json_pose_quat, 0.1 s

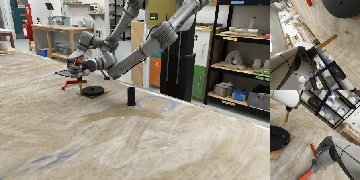R 584 -290 73, 0 0 -100, 100 -3 0, 0, tips 18 38 122, 19 63 124, 7 47 80, -11 43 71. L 761 -35 149, 87 48 -7, -48 88 5, 0, tips 22 -64 115, 22 -41 73, 6 -40 72, -10 -37 66. Base. Camera 1307 857 457, -69 -63 -35, -67 74 1
{"right": {"position": [0.584, -0.290, 0.073], "rotation": [0.003, -0.718, -0.696, 0.000], "gripper": 0.000, "thumb": [0.018, 0.038, 0.122], "index": [0.019, 0.063, 0.124], "middle": [0.007, 0.047, 0.080], "ring": [-0.011, 0.043, 0.071]}, "left": {"position": [0.761, -0.035, 0.149], "rotation": [0.656, -0.165, 0.712, 0.186], "gripper": 0.000, "thumb": [0.022, -0.064, 0.115], "index": [0.022, -0.041, 0.073], "middle": [0.006, -0.040, 0.072], "ring": [-0.010, -0.037, 0.066]}, "base": [0.000, 0.000, 0.000]}

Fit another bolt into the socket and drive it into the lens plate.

{"right": {"ring": [-0.011, 0.043, 0.070]}, "left": {"position": [0.759, -0.036, 0.163], "rotation": [0.655, -0.166, 0.713, 0.186], "thumb": [0.024, -0.071, 0.111], "index": [0.022, -0.050, 0.061], "middle": [0.006, -0.050, 0.064], "ring": [-0.011, -0.045, 0.060]}}
